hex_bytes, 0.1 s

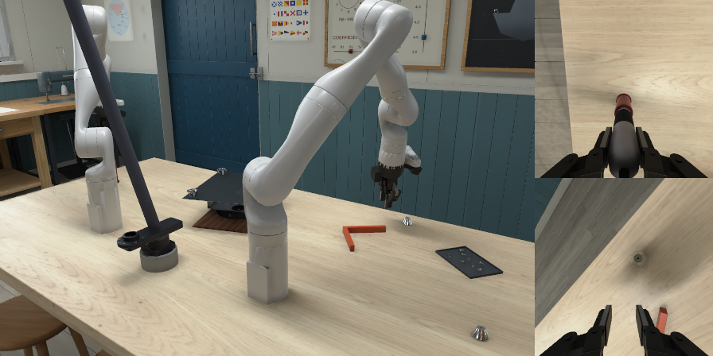R 362 507 1312, 3 95 32, 15 31 -94, 32. L -671 414 1809, 0 100 0, 79 0 -61, 31. Camera 599, -1 31 95, 100 2 0

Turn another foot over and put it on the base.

8C782E86F80F80F8CE9EF800800800800800800C00
